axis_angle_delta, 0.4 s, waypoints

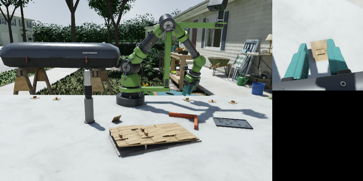R -62 353 45, -28 -20 -94, -58 82 0, 34. Camera 1157 4 359, -97 2 -24, 2 100 1

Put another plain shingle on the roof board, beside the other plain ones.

position: 0.0 0.0 -2.2; rotation: 0.32 0.94 0.14 0.2
